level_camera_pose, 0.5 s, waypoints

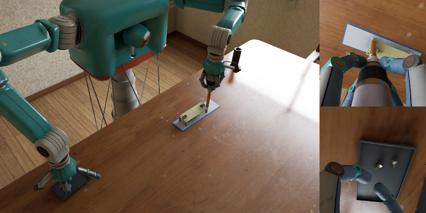R -297 790 480, 0 100 0, -22 0 98, 10, tips 0 -12 111, 96 0 109, 0 12 111, -96 0 108. L 210 657 852, 0 100 3, 29 3 -96, 26, tips 0 21 121, 20 0 122, 0 -19 122, -19 0 122. Base. Camera 816, 0 67 74, 100 -1 0
R426697370500600500478500598010t500500500i500500500m500500500r500500500 L552664463500600503529503404026t500500500i500500500m500500500r500500500 B500500500

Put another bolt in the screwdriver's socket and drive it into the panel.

R426698370i499500500 L553665463500600502529502404011t500475484i458506460m500537468r542508462
